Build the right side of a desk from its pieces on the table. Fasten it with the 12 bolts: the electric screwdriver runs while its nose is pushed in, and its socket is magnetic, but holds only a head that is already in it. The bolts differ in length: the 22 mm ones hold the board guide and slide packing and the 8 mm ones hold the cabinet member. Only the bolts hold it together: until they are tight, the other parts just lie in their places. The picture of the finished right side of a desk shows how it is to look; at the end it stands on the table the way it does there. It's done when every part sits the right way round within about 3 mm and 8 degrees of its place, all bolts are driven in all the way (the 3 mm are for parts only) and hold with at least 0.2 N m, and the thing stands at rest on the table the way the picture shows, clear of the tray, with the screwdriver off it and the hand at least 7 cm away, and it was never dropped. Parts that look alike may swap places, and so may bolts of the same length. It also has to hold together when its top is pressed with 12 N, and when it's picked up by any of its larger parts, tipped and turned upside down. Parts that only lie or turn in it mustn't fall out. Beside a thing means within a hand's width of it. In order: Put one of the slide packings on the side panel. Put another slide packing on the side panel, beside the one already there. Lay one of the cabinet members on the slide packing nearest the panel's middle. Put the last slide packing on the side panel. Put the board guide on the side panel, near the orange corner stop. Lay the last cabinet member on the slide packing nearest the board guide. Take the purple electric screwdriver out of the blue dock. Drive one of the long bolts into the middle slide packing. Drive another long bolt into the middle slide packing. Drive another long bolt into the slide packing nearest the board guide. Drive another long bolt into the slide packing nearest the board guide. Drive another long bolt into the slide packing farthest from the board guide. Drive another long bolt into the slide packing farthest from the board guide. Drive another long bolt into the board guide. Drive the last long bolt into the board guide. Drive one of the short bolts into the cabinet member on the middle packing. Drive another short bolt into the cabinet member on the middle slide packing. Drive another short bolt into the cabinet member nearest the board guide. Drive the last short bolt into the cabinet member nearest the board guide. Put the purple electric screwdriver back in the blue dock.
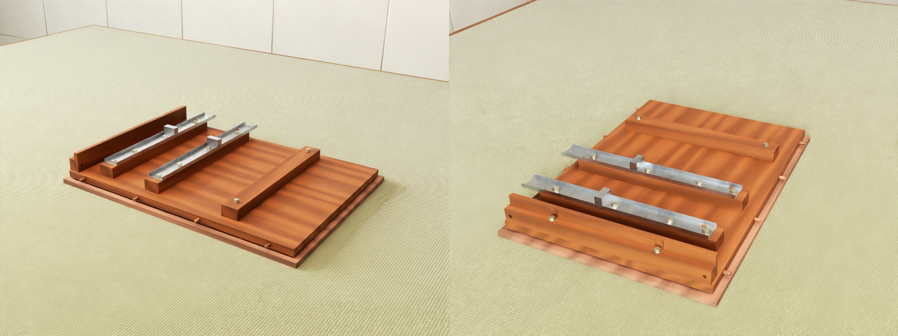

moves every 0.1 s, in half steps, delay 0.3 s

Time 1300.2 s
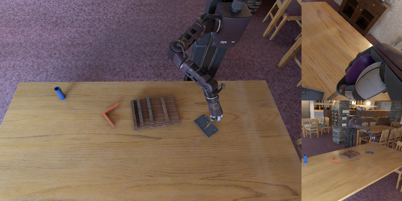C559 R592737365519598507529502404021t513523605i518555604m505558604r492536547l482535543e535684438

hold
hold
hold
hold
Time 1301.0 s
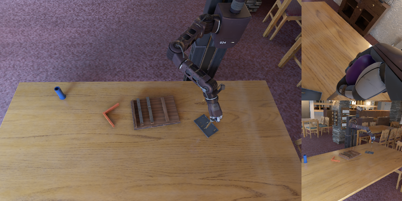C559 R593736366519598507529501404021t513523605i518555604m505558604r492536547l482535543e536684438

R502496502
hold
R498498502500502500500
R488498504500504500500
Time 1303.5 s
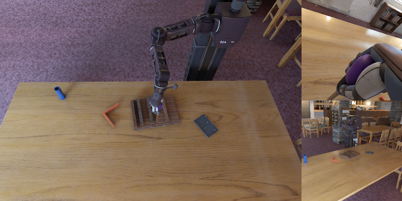C559 R509737377518598489442501418021t513523605i518554604m505558604r492536547l482535543e513686469

R444530509500520502500
R464532507500512502500
R484530502
R498520504
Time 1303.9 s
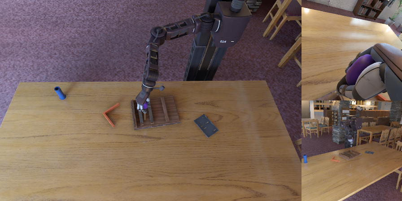C559 R491740380516598485428501431021t513523605i518554604m505558604r492536547l482535543e513686469

R504510502
R504500502
R502496502
R502496502500502500500
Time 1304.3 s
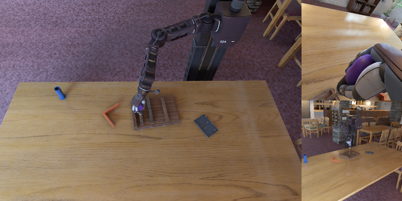C559 R487745380515598485425501434021t513523605i518554604m505558604r492536547l482535543e514688468

hold
hold
hold
Rt501516495
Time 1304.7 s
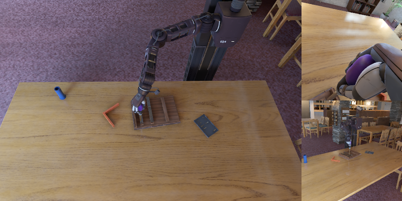C559 R487746380515598485425501434021t513523605i518554604m505558604r492536547l482535543e514688467

hold
hold
hold
hold
hold
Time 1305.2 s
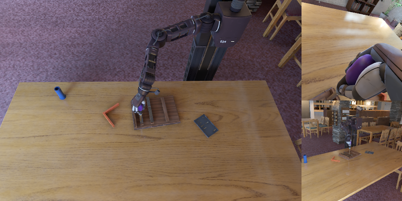C559 R487746380515598485425501434021t513523604i518554604m505558604r492536547l482535543e514688467

hold
hold
hold
hold
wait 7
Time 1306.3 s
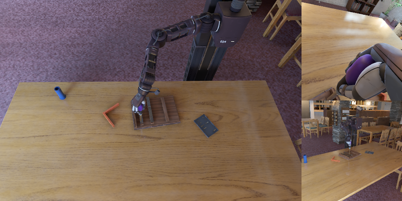C559 R487746380515598485425501434021t513523604i518554604m505558604r492536547l482535543e514688467

hold
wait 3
Rt500516495
hold
hold
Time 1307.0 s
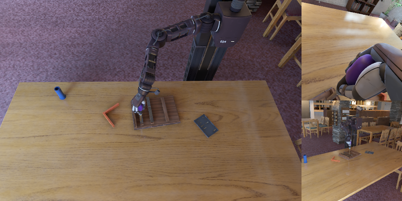C559 R487746380515598485425501434021t513523604i518554604m505558604r492536547l482535543e514688467

hold
hold
hold
hold
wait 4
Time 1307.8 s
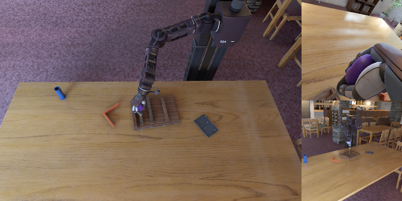C559 R487746380515598485425501434021t513523604i518554604m505558604r492536547l482535543e514688467

hold
hold
hold
hold
hold
Ri500495499
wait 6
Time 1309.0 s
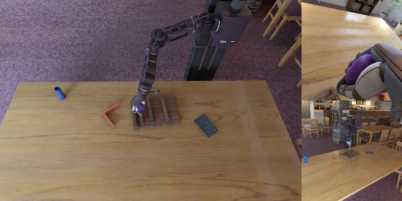C559 R487746380515598485425501434021t513523605i519554605m505558604r492536547l482535543e514688467

hold
hold
hold
hold
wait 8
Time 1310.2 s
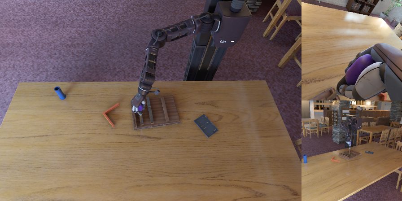C559 R487746380515598485425501434021t513523605i519554605m505558604r492536547l482535543e514688467

hold
hold
hold
hold
Rt501516495
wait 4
